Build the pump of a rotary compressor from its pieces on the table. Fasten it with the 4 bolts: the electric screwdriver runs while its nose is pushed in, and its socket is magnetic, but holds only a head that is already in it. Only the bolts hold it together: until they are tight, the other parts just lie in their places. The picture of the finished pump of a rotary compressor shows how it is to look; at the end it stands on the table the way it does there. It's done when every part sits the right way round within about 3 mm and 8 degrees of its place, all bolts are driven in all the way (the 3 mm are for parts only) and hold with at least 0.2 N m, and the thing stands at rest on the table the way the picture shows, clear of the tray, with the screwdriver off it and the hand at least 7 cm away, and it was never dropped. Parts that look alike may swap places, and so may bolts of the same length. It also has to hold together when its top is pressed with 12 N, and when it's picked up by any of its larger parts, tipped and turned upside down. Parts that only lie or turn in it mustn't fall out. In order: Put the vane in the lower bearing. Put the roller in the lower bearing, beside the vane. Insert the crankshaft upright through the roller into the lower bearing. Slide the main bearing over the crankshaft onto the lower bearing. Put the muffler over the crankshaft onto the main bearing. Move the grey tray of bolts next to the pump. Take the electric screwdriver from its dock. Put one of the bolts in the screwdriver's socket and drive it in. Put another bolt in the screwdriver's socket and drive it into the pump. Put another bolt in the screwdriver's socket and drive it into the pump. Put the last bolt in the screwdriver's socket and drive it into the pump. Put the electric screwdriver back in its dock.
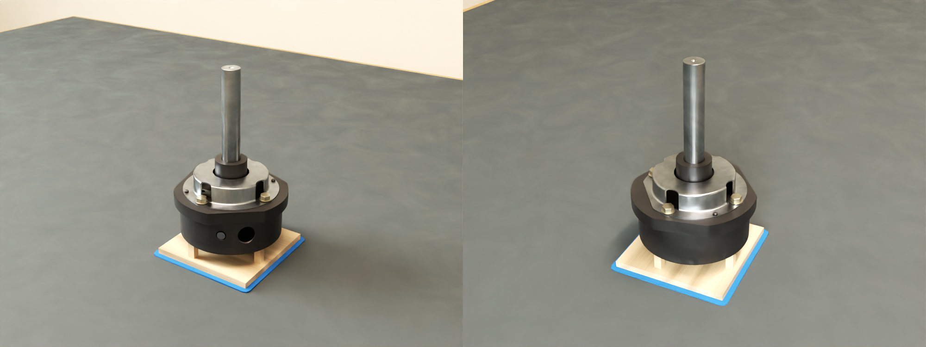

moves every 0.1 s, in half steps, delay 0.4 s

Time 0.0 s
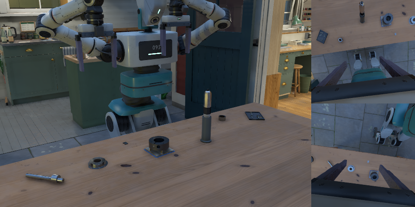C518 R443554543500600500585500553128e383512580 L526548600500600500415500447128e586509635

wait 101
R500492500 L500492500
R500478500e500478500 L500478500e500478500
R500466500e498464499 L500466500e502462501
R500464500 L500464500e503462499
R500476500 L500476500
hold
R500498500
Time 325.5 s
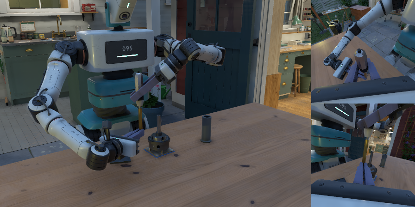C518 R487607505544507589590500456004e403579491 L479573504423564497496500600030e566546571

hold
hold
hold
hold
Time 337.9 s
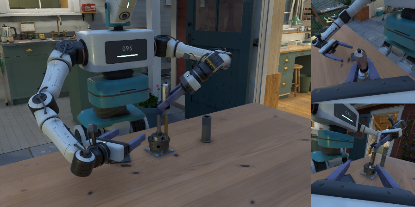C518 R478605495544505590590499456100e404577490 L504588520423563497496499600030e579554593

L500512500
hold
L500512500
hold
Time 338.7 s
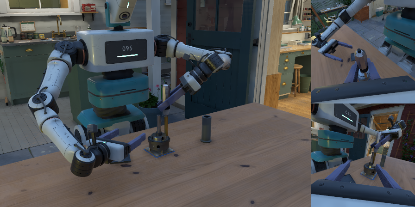C518 R478605495544505590590499456100e404577490 L504589520423563497496499600030e579554593

L500512500
L499514502
hold
hold
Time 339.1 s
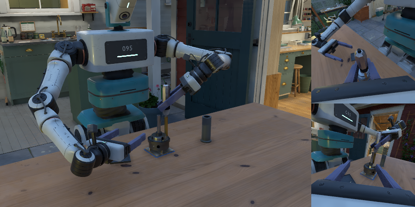C518 R478605495544505590590499456100e404577490 L504589520423563497496499600030e579555593

hold
hold
hold
Le496516498
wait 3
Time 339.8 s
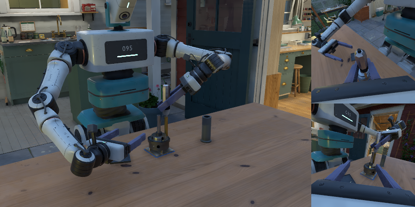C518 R478605495544505590590499456100e404577490 L504589520423563497496500600030e579555594

hold
hold
hold
hold
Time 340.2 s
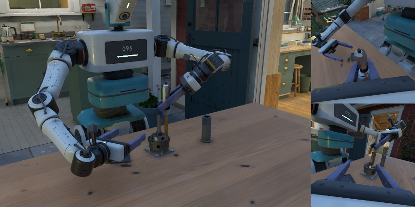C518 R478605495544505590590499456100e404577490 L504589520423563497496499600030e579556593

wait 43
R501502498500500500494
R500504500500500504500 L500512500
R500504500500500511494 L500508500
R499506502500502522500 L500502500
R498508504501504533500 L502494501
R496510505501506544494 L502486501
R497512507499508554500 L504476502
R496514509499512558494 L502464501
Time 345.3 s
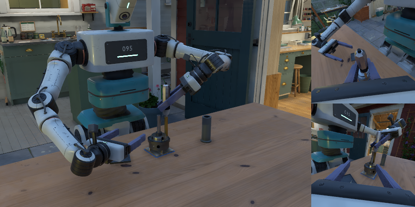C518 R478606495543508590590505456095e402576490 L504589520423563497496499600030e579556593

R494514508499516558500 L502466496
R495516507500518556500e473464493 L500468485
R496514505500520556500 L498468469
R494514504500522556500 L490472452
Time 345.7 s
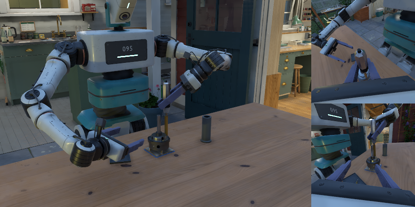C518 R477608497542524587580536452094e396571488 L504585520423564497496499600030e579554593

R494514504498524556500 L482478440
R494512504499528554494 L476482438499500497500
R496512505497530553500 L473484445
R496514505496532550494 L477488458
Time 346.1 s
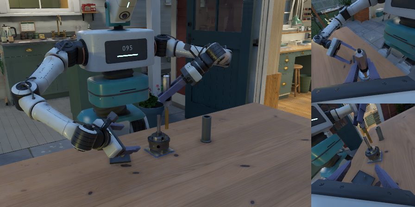C518 R476611498540542581549565442089e390563487 L504578516423564498496499600030e576550586

R496514505496534550500 L484494471
R494514504497538549500 L493498486
R496512505495538548494 L497498497
R496512505494540545500 L500498500
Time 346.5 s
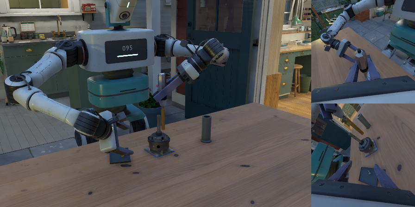C518 R475614499536557573512575435088e387558486 L499574504423564498497499600030e570547577

R496514505493542543494
R495514502491544542500e502468496
R495512502490546539494
R494512504491548537500
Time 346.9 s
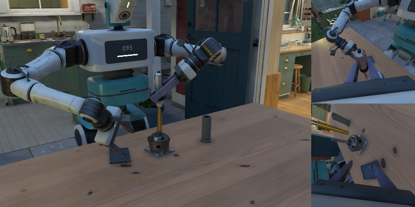C518 R474617500530572562466569436082e385552485 L497574500424564498496499600030e568546573

R491512505490548535494
R494510504488550534500
R494508504487552531500
R495508502486552529494e522472494
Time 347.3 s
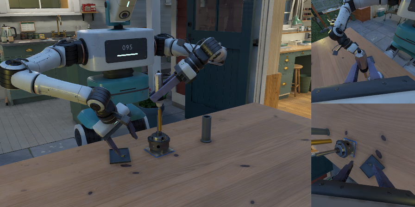C518 R473620501524585547428548450076e385546484 L497574500423564497496499600030e568546573

R496510500485552526500 Le498506499
R495510502484554523494
R492510503482554523500e532478496
R493508501481552518494 Le500500500
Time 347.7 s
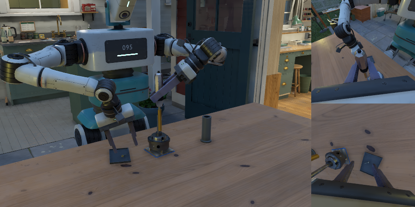C518 R471622502515594529403520484064e389540483 L497574500423564498496499600030e568546573

R495510502482550516500e535486495
R497510501486542512494
R495514502490530509500
R497510501491518505494
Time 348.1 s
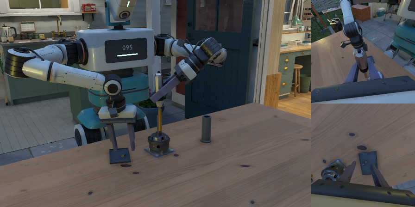C518 R470625502506599512403504523052e396534482 L497574500424564498496499600030e567548573

R497508501495510502500
R497506501499504502496
hold
hold
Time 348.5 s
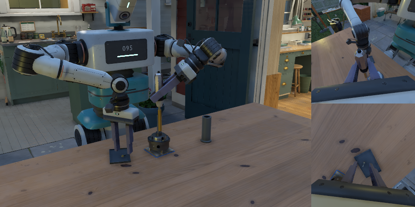C518 R469627502501600502412500547046e400534482 L497574500423564498496499600030e567547573

hold
hold
hold
hold
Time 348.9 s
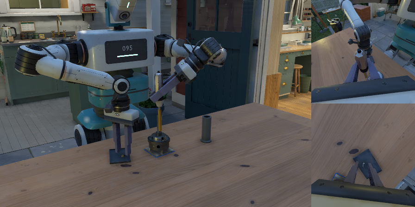C518 R469628503499600500414500551036e402535482 L497574500423564498496499600030e567547573

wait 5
R500500500500502500494
R499500502501504498500
R499500502501508498494
R498502504500508500500
R498504504500508500500
R499506502500504500494
R498510499
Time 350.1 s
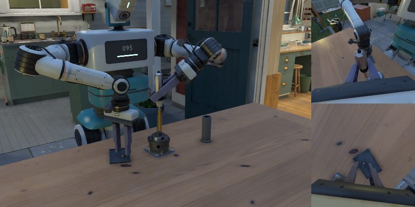C518 R469628503500600500415500553036e401535482 L497574500423564497496499600030e567547573

R500512500500500500494
R500512500
R502510501
R502510501500500500493
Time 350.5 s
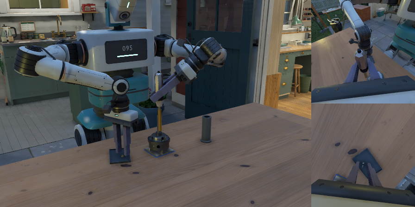C518 R469629503500600500418500557030e401536482 L497574500423564497496499600030e567547573

R501510498
R498514499
R500500500500500500500
hold
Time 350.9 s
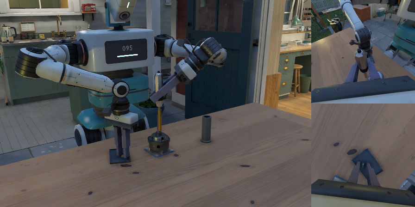C518 R469631503500600500418500557017e402537481 L497574500424564497496499600030e567547573

hold
hold
hold
hold
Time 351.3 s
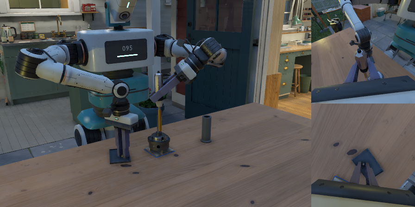C518 R469632503500600500418500557017e402537481 L497574500423564498496499600030e567547573

R500498500500500500500
R499502502
R499506502500500500494
hold
R500504500500500500494
R500502500500500500496
hold
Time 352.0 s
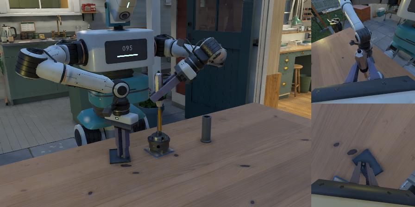C518 R469632503500600500418500557017e402537481 L497574500424564497496499600030e567547573

R500502500500500500496
R500502500500500500504
R500502500500500500504
hold
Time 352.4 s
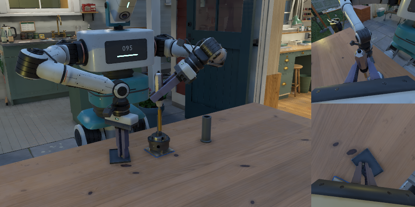C518 R469632503500600500418500557011e402538481 L497574500424564497496499600030e567547573

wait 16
R500500500
R500498500
R498496499
R492496494
R488498493
R488502493
R491502496
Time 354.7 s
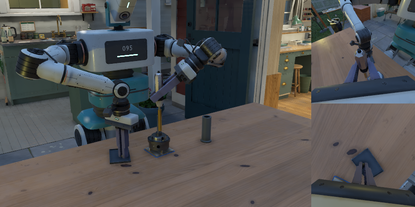C518 R469632503500600500418500557009e402537481 L497574500423564498496499600030e567547573

hold
R498500499
hold
hold
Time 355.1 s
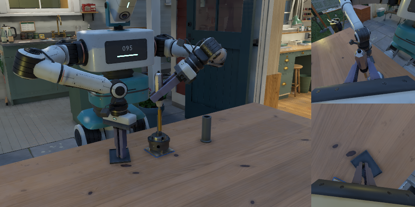C518 R467632502500600500418500557009e400537482 L497574500423564497496499600030e567547573

R500500500500500500515
R500500500500500500506
hold
hold
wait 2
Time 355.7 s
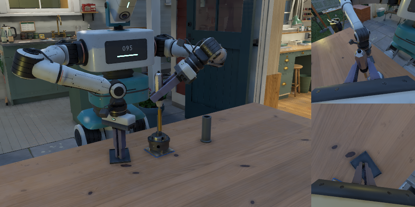C518 R466632502500600500418500557009e399537482 L497574500423564497496499600030e567547573

R501500503
R505498504
R506496507
R505494509
R505494509
hold
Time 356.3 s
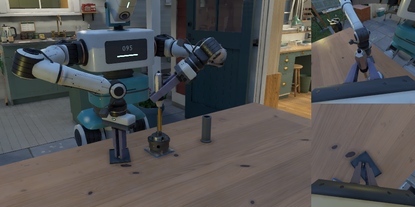C518 R466632502500600500418500557015e400537482 L497574500423564498496499600030e567547573

R502498501
hold
R500500500
R500500500500500500496
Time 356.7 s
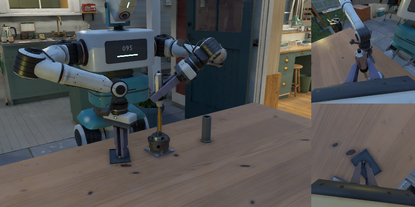C518 R468631504500600500418500557015e401537482 L497574500423564498496499600030e567547573

hold
hold
R500500500500500500506
hold
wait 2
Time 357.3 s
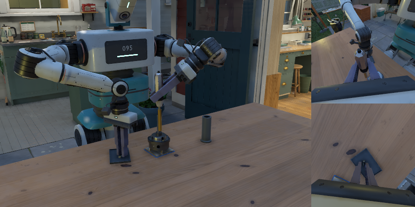C518 R468631504500600500418500557011e401537482 L497574500423564498496499600030e567547573

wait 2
R500504500
R500508500
R500510500
R500508500
R500508500
R499510502
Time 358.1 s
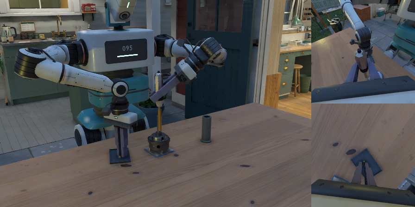C518 R468632503500600500418500557011e401538481 L497574500423564497496499600030e567547573

R500500500
hold
hold
hold
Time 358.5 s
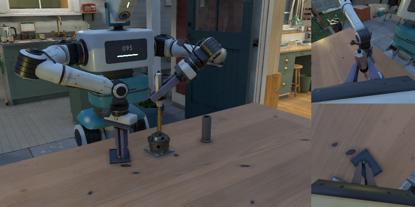C518 R468632503500600500418500557011e401538481 L497574500424564497496499600030e567547573

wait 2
R499500502500500500497
hold
R500500500500500500497
R500500500500500500497
hold
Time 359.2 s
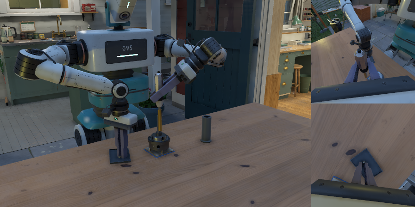C518 R468632503500600500418500557011e401538481 L497574500423564497496499600030e567547573

R500500500500500500497
hold
hold
hold
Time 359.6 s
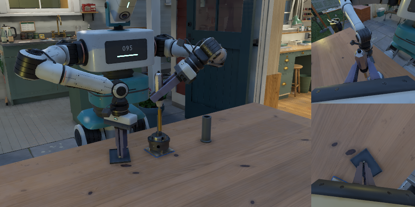C518 R468632504500600500418500557005e401538481 L497574500423564497496499600030e567547573

hold
R500500500500500500504
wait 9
R500498500
R500494500
R503488499501498498500
R503484499503494499500
R504480502505488498500
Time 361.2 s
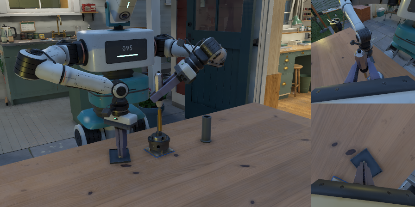C518 R468632504500600500418500557003e401538481 L497574500423564498496499600030e567547573

R506478502509478495500
R509480504513466490500
R511484505516456487500
R511488505518450484500
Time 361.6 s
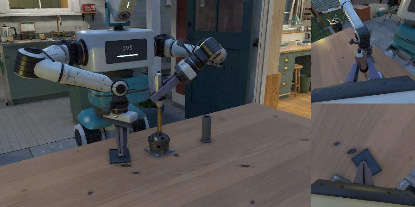C518 R468629504500600501416500554003e400537482 L497574500423564497496499600030e567547573

R512490503519448480500
R511490500518446477500
R510490502515446476500
R512490503514448473500
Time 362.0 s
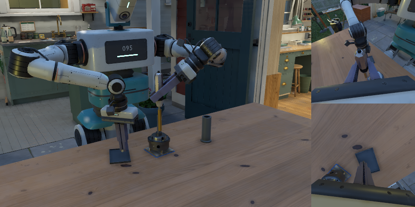C518 R471625504507599515403504524003e394538482 L497574500423564497496499600030e567547573

R512490503513448471500
R512490503513450469500
R512490503512450466500
R513488501511452463500e494518504
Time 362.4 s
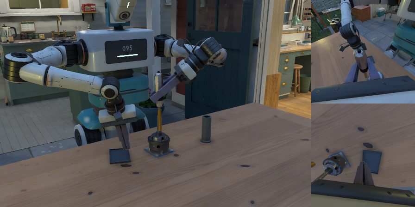C518 R473623505514595529402518489003e390541483 L497574500423564497496499600030e567547573

R510488502509454463500
R510490502506454459500
R511490500507456457500
R511486500507458457500
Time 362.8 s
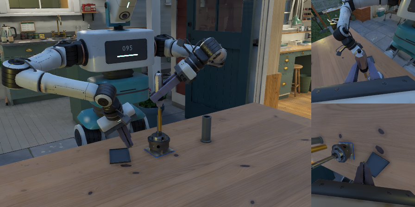C518 R476620505523585548424546455003e387547484 L497574500423564498496499600030e567547573

R513486501506460455500
R513486501505462452500
R512486503503464451500
R512486503501466451500
